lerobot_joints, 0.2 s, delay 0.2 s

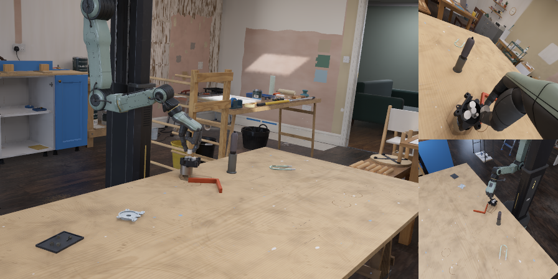R joints -101 0 107 12 -72 -19, -70 465 139, 0 0 -100, -50 87 1, 5, tips 20 38 148, 21 72 150, 8 54 75, -14 52 67. Torso joints 755. Base. Camera 1361 1730 615, -76 -62 -22, -64 76 7
{"j1.pos": -100.9, "j2.pos": -0.1, "j3.pos": 107.5, "j4.pos": 12.1, "j5.pos": -72.2, "j6.pos": -19.0, "grip.pos": 5, "thumb_x.pos": 20.1, "thumb_y.pos": 38.3, "thumb_z.pos": 148.4, "index_x.pos": 21.4, "index_y.pos": 71.6, "index_z.pos": 150.2, "middle_x.pos": 8.1, "middle_y.pos": 53.7, "middle_z.pos": 75.3, "ring_x.pos": -13.6, "ring_y.pos": 51.5, "ring_z.pos": 67.2, "t1.pos": 755.0, "forward.pos": 0.0, "left.pos": 0.0, "turn_left.pos": 0.0}

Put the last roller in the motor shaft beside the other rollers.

{"j1.pos": -101.2, "j2.pos": -0.1, "j3.pos": 106.3, "j4.pos": 11.9, "j5.pos": -71.3, "j6.pos": -19.4, "grip.pos": 0, "thumb_x.pos": 22.4, "thumb_y.pos": 53.3, "thumb_z.pos": 143.6, "index_x.pos": 23.9, "index_y.pos": 56.4, "index_z.pos": 144.7, "middle_x.pos": 8.1, "middle_y.pos": 53.7, "middle_z.pos": 75.2, "ring_x.pos": -13.6, "ring_y.pos": 51.6, "ring_z.pos": 67.2, "t1.pos": 755.0, "forward.pos": 0.0, "left.pos": 0.0, "turn_left.pos": 0.0}
